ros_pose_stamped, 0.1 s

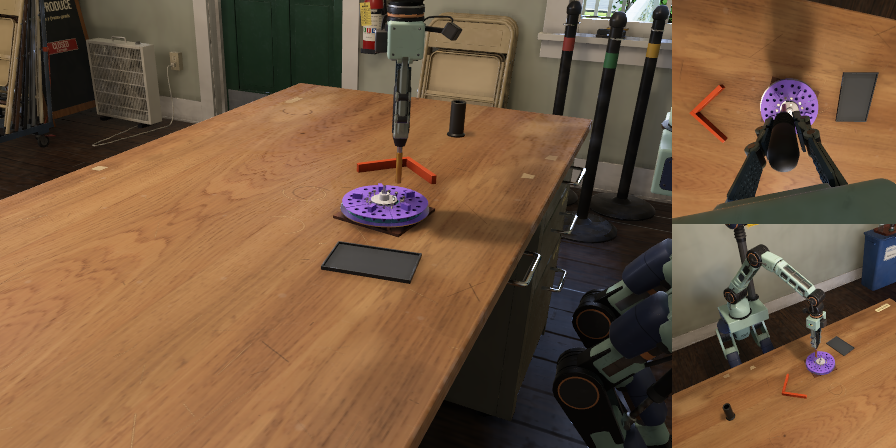R 529 245 180, 0 0 -100, -43 90 0, 32. Base. Camera 110 1312 509, 42 -81 -42, -89 -46 1
pose: {position: {x: 0.5291, y: 0.2449, z: 0.1799}, orientation: {x: 0.218, y: -0.976, z: 0.001, w: 0.001}}
gripper: {position: 0.0317}
base: {forward: 0.0000, left: 0.0000, turn_left: 0.000}

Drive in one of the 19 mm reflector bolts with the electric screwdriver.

pose: {position: {x: 0.5276, y: 0.2447, z: 0.1789}, orientation: {x: 0.218, y: -0.976, z: 0.001, w: 0.001}}
gripper: {position: 0.0000}
base: {forward: 0.0000, left: 0.0002, turn_left: 0.000}
